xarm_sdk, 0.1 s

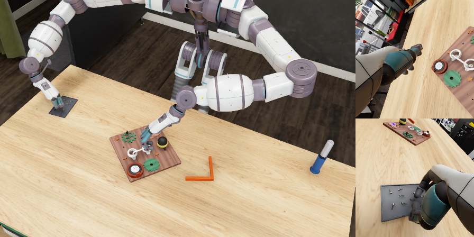R 551 -562 784, -15 5 -99, 42 91 -2, 3, tips 24 41 133, 27 75 135, 9 54 93. L 690 132 979, 16 20 -97, -68 73 4, 0, tips 83 -118 98, 33 -101 130, 7 -105 137. Base. Camera 1550 543 2149, -64 -26 -72, -42 90 5
right.set_servo_cartesian([551.3, -562.1, 784.4, -178.6, -9.1, 154.8])
right.set_gripper_position(22)
right.move_thumb(23.7, 41.1, 133.0)
right.move_index(26.5, 75.2, 135.1)
right.move_middle(8.8, 54.0, 93.2)
left.set_servo_cartesian([690.4, 132.4, 979.0, 177.6, 14.5, -137.9])
left.set_gripper_position(0)
left.move_thumb(83.2, -117.7, 98.3)
left.move_index(32.8, -100.9, 129.8)
left.move_middle(7.1, -104.7, 137.1)
base.move(0.0, 0.0, 0.0)

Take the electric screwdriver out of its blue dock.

right.set_servo_cartesian([551.4, -562.3, 785.4, -178.6, -9.1, 154.8])
right.set_gripper_position(21)
right.move_thumb(23.7, 41.2, 133.0)
right.move_index(26.4, 75.3, 135.1)
right.move_middle(8.8, 54.0, 93.3)
left.set_servo_cartesian([659.8, 179.3, 971.2, 178.9, 17.3, -139.1])
left.move_thumb(83.9, -118.0, 98.0)
left.move_index(32.8, -101.0, 129.9)
left.move_middle(7.1, -104.8, 137.1)
